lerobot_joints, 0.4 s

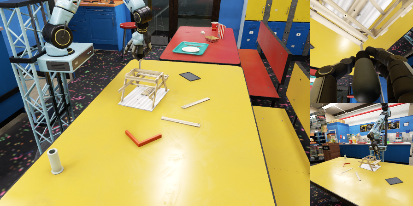R joints -52 29 -56 125 51 62 122, 522 142 244, -15 35 -93, -94 -35 3, 24, tips 0 -22 175, 30 18 177, 0 26 177, -30 95 177. Torso joints 509. Base. Camera 825 -1326 729, -12 86 -49, 99 14 -1
{"j1.pos": -51.6, "j2.pos": 29.3, "j3.pos": -55.7, "j4.pos": 125.3, "j5.pos": 51.4, "j6.pos": 61.8, "j7.pos": 122.1, "grip.pos": 16, "thumb_x.pos": 0.0, "thumb_y.pos": -21.6, "thumb_z.pos": 174.9, "index_x.pos": 30.3, "index_y.pos": 17.7, "index_z.pos": 177.4, "middle_x.pos": 0.0, "middle_y.pos": 25.6, "middle_z.pos": 177.4, "ring_x.pos": -30.3, "ring_y.pos": 94.7, "ring_z.pos": 176.5, "t1.pos": 509.4, "forward.pos": 0.0, "left.pos": 0.0, "turn_left.pos": 0.0}

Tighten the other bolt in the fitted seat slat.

{"j1.pos": -54.2, "j2.pos": 27.8, "j3.pos": -56.9, "j4.pos": 125.5, "j5.pos": 49.4, "j6.pos": 60.4, "j7.pos": 124.9, "grip.pos": 6, "thumb_x.pos": 0.0, "thumb_y.pos": 2.3, "thumb_z.pos": 164.1, "index_x.pos": 30.3, "index_y.pos": -1.2, "index_z.pos": 169.5, "middle_x.pos": 0.0, "middle_y.pos": 3.8, "middle_z.pos": 169.6, "ring_x.pos": -30.3, "ring_y.pos": 94.4, "ring_z.pos": 176.7, "t1.pos": 509.7, "forward.pos": 0.1, "left.pos": 0.1, "turn_left.pos": 0.0}
